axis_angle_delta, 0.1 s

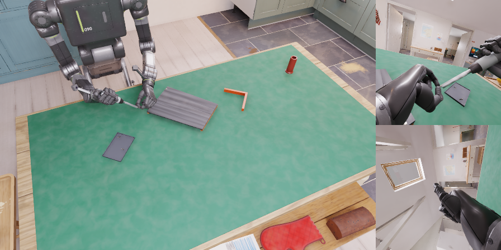R 440 -20 1039, 17 66 73, 98 -20 -5, 0, tips 65 95 80, 22 41 73, 5 40 72, -11 37 70, -28 43 72. L 438 73 850, 47 -74 -48, -87 -33 -35, 0, tips 18 -41 105, 19 -53 107, 7 -45 63, -10 -42 56, -22 -42 51. Base. Camera 1385 -66 1826, -60 25 -76, 38 92 1

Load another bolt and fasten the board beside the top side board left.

right position: 0.0 0.0 0.0; rotation: 0.96 0.27 -0.11 0.3; thumb: -0.1 0.0 0.0; index: 0.0 0.1 -0.5; middle: 0.0 0.2 -0.6; ring: 0.0 0.1 -0.4; little: 0.0 0.0 -0.2
left position: 0.2 -0.2 -0.1; rotation: 0.74 0.44 0.51 0.1; thumb: 0.2 -1.2 -0.8; index: 0.3 1.1 -0.8; ring: 0.0 0.0 0.0; little: 0.0 0.0 0.0
base: 0.0 0.0 0.0
